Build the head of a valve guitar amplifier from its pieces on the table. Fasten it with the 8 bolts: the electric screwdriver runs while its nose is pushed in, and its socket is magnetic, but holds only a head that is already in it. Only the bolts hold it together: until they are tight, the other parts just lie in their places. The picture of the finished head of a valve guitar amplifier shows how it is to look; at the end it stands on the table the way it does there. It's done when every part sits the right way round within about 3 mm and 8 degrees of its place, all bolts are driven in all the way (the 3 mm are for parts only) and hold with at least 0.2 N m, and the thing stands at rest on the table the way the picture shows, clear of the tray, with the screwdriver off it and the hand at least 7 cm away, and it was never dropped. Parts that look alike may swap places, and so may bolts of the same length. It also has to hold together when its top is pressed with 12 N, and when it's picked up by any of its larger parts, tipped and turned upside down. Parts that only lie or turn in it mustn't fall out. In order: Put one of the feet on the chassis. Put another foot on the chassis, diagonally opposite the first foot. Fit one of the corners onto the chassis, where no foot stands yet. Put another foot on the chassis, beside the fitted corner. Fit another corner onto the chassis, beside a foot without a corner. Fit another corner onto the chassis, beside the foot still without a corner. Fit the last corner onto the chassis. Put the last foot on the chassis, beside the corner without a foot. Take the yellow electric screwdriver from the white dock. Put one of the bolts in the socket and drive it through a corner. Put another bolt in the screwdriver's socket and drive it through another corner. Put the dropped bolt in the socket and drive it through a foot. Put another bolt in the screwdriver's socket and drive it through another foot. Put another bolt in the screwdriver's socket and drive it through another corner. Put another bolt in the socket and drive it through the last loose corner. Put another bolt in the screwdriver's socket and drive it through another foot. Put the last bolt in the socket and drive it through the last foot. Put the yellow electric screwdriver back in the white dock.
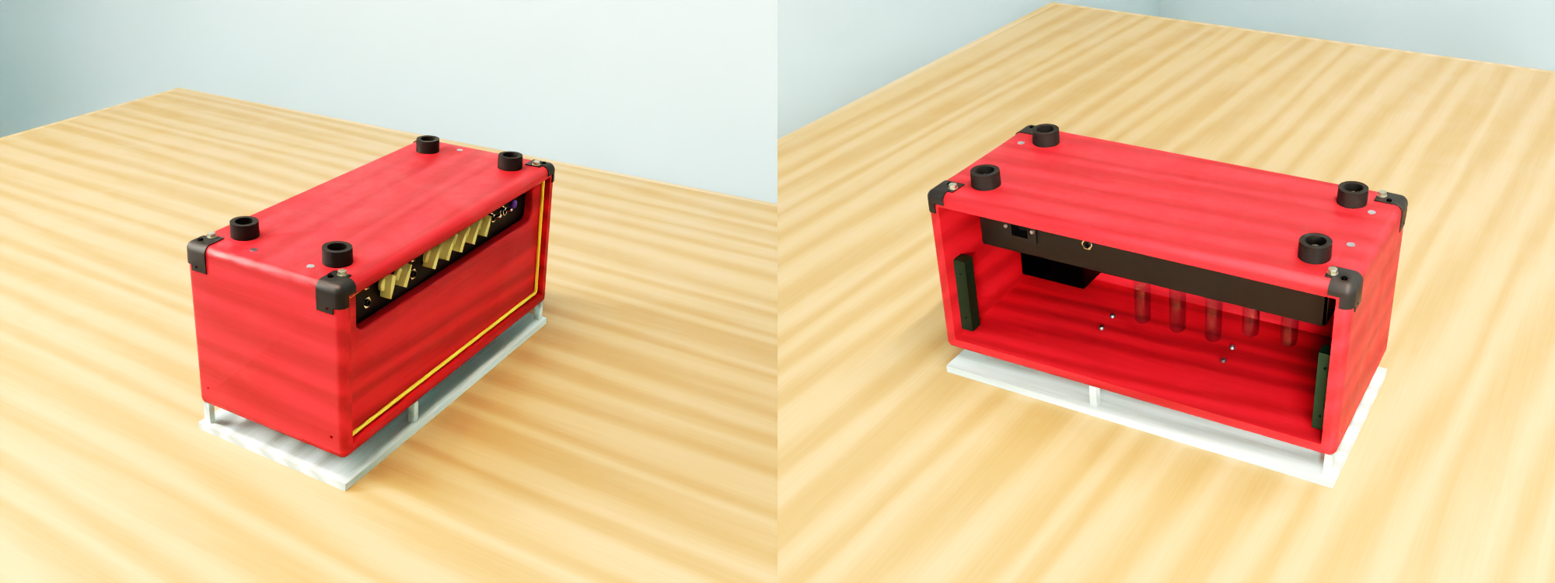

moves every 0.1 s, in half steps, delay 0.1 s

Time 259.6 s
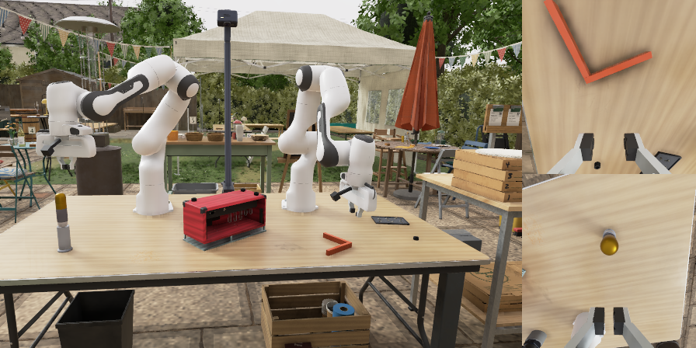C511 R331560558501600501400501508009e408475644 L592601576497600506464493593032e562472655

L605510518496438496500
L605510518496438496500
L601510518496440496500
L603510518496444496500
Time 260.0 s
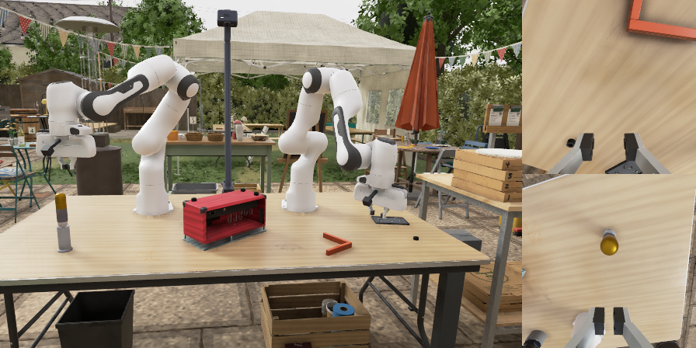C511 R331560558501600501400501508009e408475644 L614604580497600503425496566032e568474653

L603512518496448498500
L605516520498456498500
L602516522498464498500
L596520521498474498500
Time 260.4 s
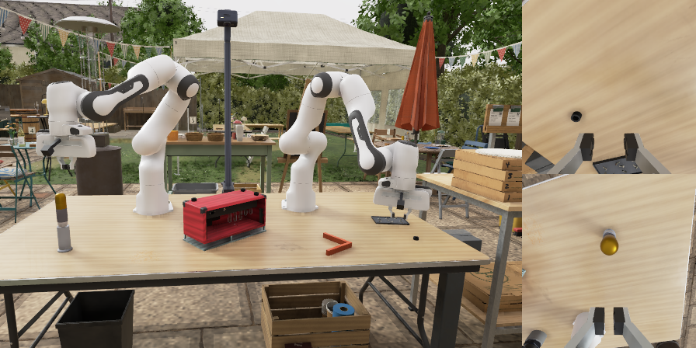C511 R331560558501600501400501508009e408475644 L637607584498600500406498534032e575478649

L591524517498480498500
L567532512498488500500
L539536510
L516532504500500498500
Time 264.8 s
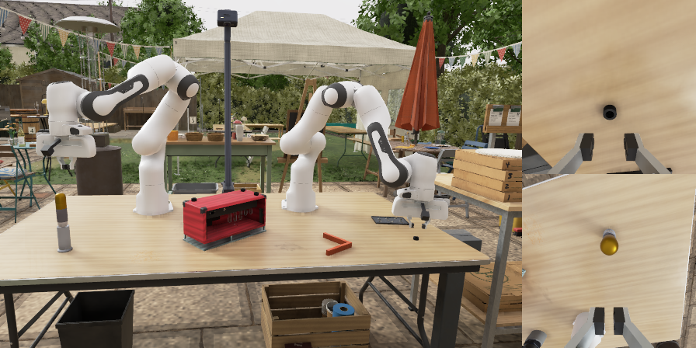C511 R331560558501600501400501508009e408475644 L655617588499600499402499521032e587489642

L498528504
L498538502
L500540502
L500534500
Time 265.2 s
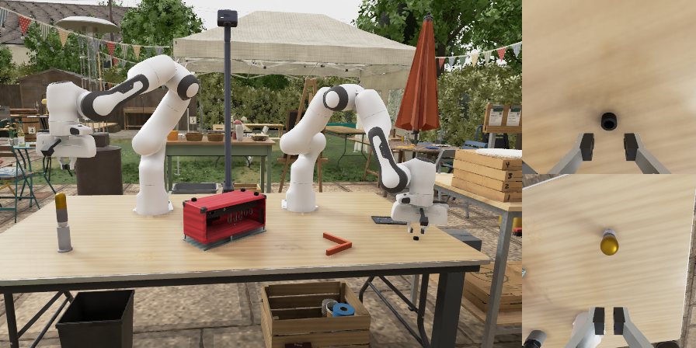C511 R331560558501600501400501508009e408475644 L655624588498600499402499521032e588492640

L502522500
L500514498
L498508498
L498506500
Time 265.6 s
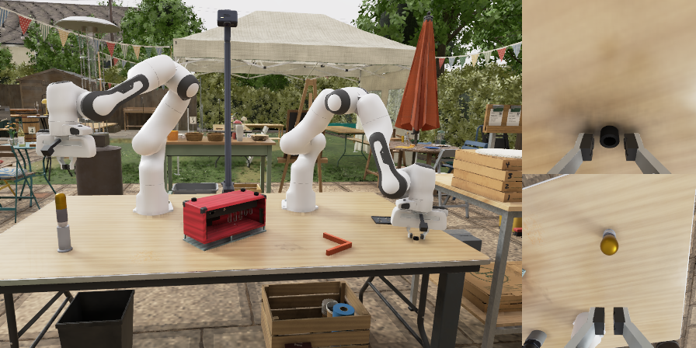C511 R331560558501600501400501508009e408475644 L655628588499600499402499521032e590495638

hold
hold
L500500500500500498497
hold
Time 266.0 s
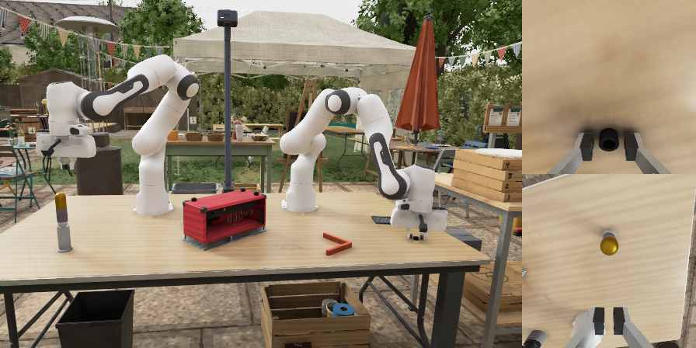C511 R331560558501600501400501508009e408475644 L655629588499600499402499521032e590495638

L500500500500500500497
L500500500500500500497
L500500500500500500497
L500500500500500500497
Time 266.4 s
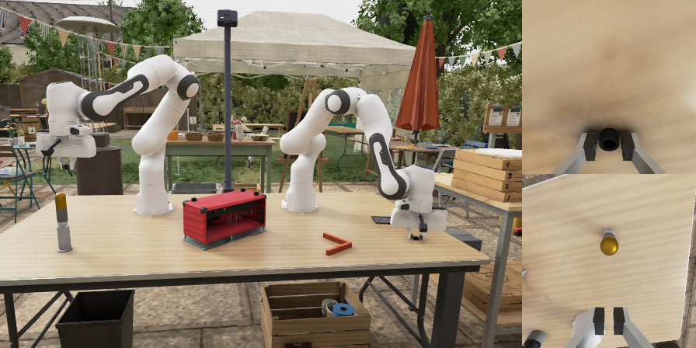C511 R331560558501600501400501508009e408475644 L655629588499600499402500521025e590495637

L500500500500500500497
L500500500500500500497
L500500500500500500497
L500500500500500500497
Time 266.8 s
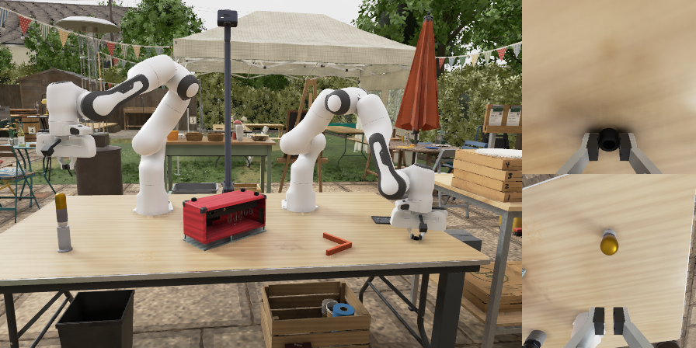C511 R331560558501600501400501508009e408475644 L655629588499600499402500521020e590495637

hold
L500500500500500500497
hold
L500500500500500500497
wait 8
L500490500
L498478502
L490460499
L476450498500502500500
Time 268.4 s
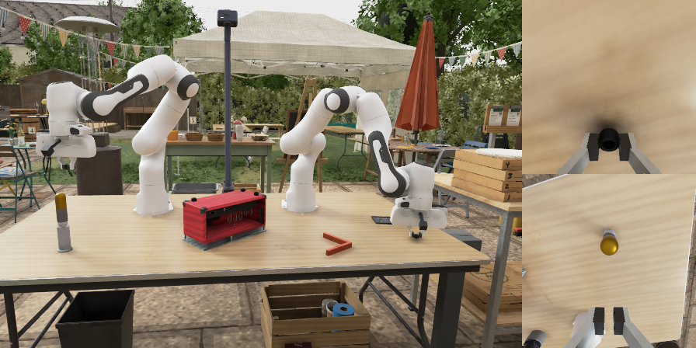C511 R331560558501600501400501508009e408475644 L655625588499600499402500521020e589494638

L451446491500508500500
L425456489500516502500
L405466485500524502500
L401472487502530500500
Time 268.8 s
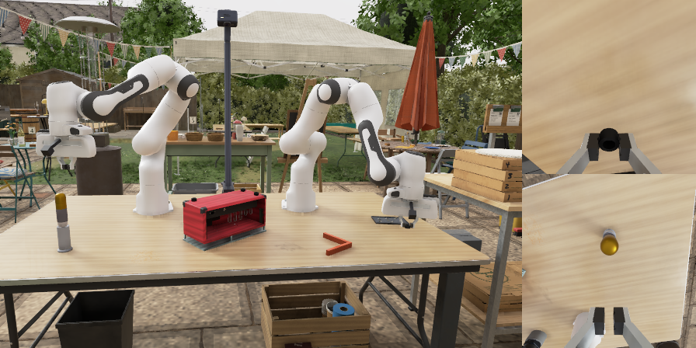C511 R331560558501600501400501508009e408475644 L642615586499600498404500529020e582485643

L397476484502538500500
L397482484502546500500
L395484484500554500500
L393480482500558502500
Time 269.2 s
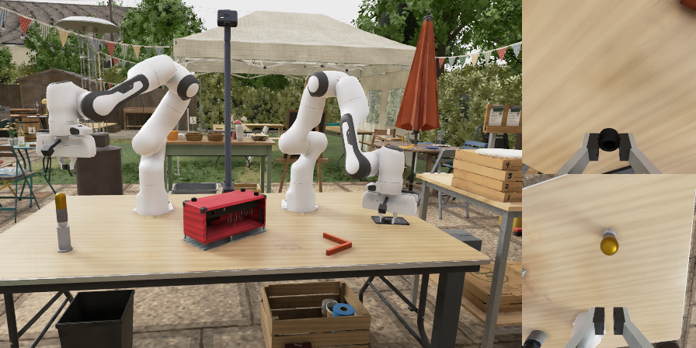C511 R331560558501600501400501508009e408475644 L620610583499600499418500557020e573478648

L393476484502560502500
L395478486502562500500
L397482488500562500500
L399482488500560502500
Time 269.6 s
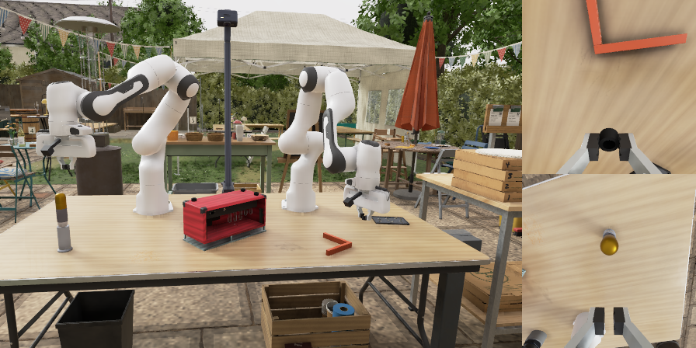C511 R331560558501600501400501508009e408475644 L597606580499600500452500588020e565473654

L399482488502560502500
L401482489502562502500
L399480486500562502500
L401476481500560502500
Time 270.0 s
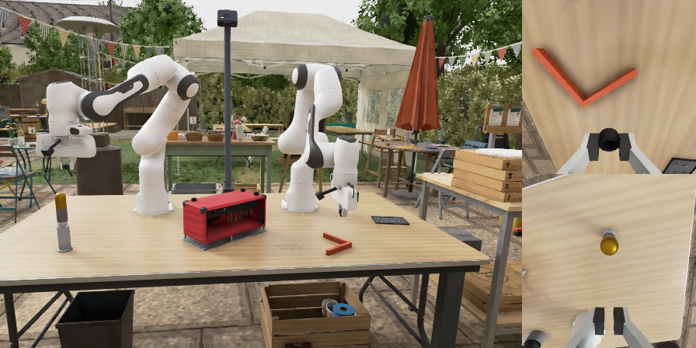C511 R331560558501600501400501508009e408475644 L575602578499600501496499600020e559470658

L400476478500560500500
L399480480500560500500
L397480482500560502500
L399478484502560502500
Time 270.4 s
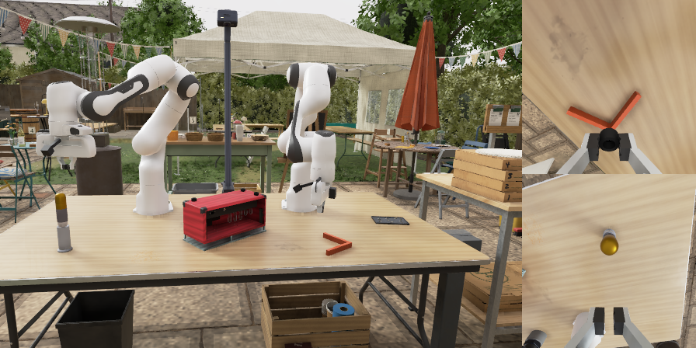C511 R331560558501600501400501508009e408475644 L553597574500600501541499591020e553469661

L399478486500560500500
L399480488500560500500
L399480488500560502500
L401476485500560502500
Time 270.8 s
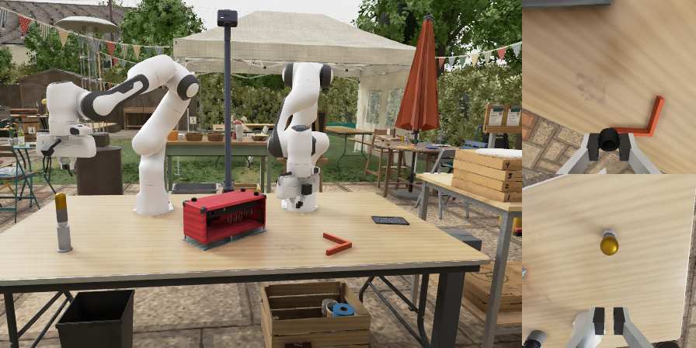C511 R331560558501600501400501508009e408475644 L531593572500600502578499563020e548469661

L399476486500562500500
L398478490500562500500
L398480492500560502500
L399480488500560502500
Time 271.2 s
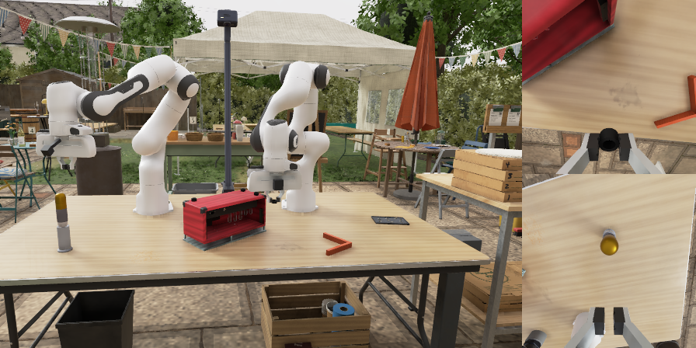C511 R331560558501600501400501508009e408475644 L510588569501600501598499521020e545469659

L399482484500560500500
L397480482500558500500
L399480482500554502500
L399482482500550502500
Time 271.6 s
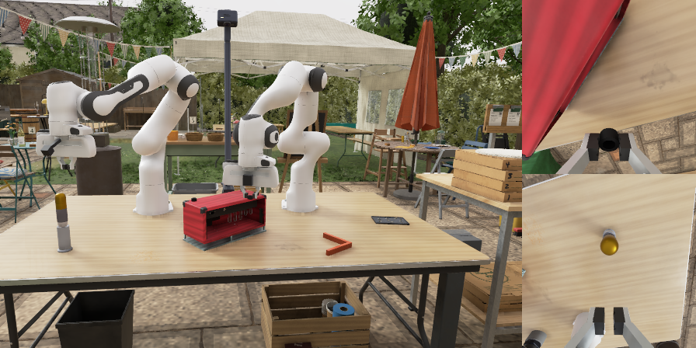C511 R331560558501600501400501508009e408475644 L488583566501600501597499476020e542472654

L397484482500542500500
L395484484500534500500
L401488487500526502500
L411498487500518502500
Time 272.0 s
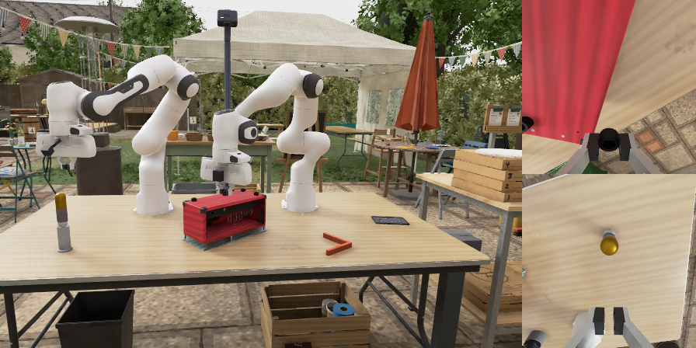C511 R331560558501600501400501508009e408475644 L466580562501600501585499448020e537478645

L431512489500510500500
L452522493500506500500e474526477
L476524496
L490518501
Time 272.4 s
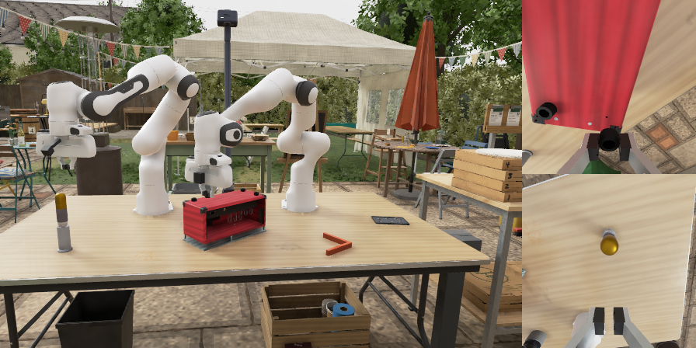C511 R331560558501600501400501508009e408475644 L453583561502600501581499441020e531484637

L498512500
L500506500
L502504500
hold
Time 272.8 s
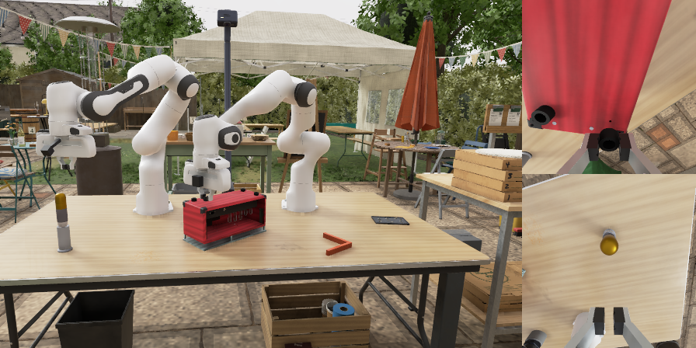C511 R331560558501600501400501508009e408475644 L452585561501600501581500442020e530486636

hold
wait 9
L500502500
L502510500
L502518500
